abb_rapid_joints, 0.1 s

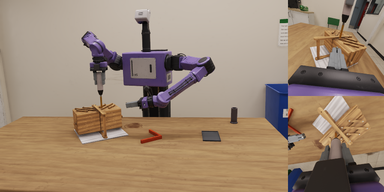R joints 135 22 51 87 -19 -93 58, 526 -111 1071, 1 0 -100, 26 -96 0, 35. L joints 96 55 54 107 45 -35 48, 505 61 938, 26 -95 -15, -97 -26 0, 2. Torso joints 730. Base. Camera 1859 765 1324, -89 -39 -21, -40 92 -4
T_ROB_R: MoveAbsJ [135.4,21.8,50.7,87.2,-19.1,-92.9,58.2], vmax, fine, tool0;
T_ROB_R: g_MoveTo 35.5;
T_ROB_L: MoveAbsJ [95.6,54.9,53.8,107.1,45.1,-35.0,48.3], vmax, fine, tool0;
T_ROB_L: g_MoveTo 1.9;
Set_torso [729.7];
Set_base [0.0,0.0,0.0];

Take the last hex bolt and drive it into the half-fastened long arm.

T_ROB_R: MoveAbsJ [135.2,21.7,50.6,87.2,-19.2,-92.8,58.1], vmax, fine, tool0;
T_ROB_R: g_MoveTo 1.3;
T_ROB_L: MoveAbsJ [95.3,54.8,54.0,107.0,45.3,-35.1,48.3], vmax, fine, tool0;
T_ROB_L: g_MoveTo 0.0;
